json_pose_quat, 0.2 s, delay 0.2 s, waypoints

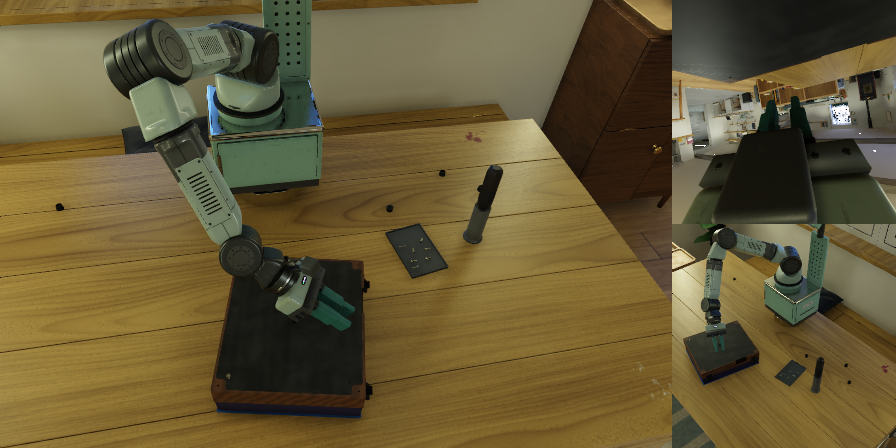R 552 81 160, 35 75 -57, -91 42 0, 20. Camera 1063 -76 973, -66 17 -73, 20 98 5
{"arm": {"position": [0.552, 0.081, 0.160], "rotation": [0.390, -0.475, 0.748, 0.250], "gripper": 0.020}}

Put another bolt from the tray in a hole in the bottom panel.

{"arm": {"position": [0.509, 0.164, 0.156], "rotation": [0.291, -0.543, 0.762, 0.202], "gripper": 0.024}}
